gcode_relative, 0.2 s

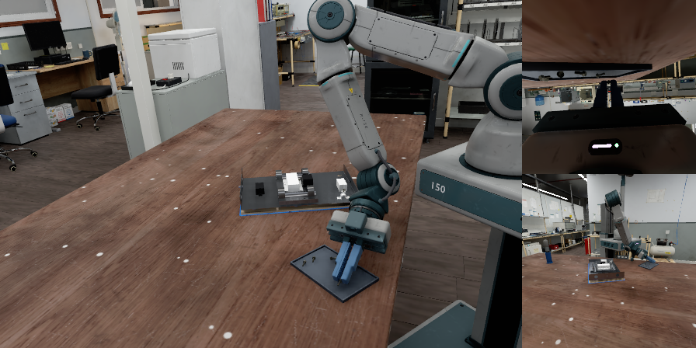R 458 -48 27, 80 38 -47, -44 90 -1, 6. Base. Camera 864 394 497, -45 -80 -40, -85 52 -7

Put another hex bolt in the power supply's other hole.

G91 G1 X0.1 Y-0.3 Z6.6 A0.0 B0.0 C0.0 S5.5
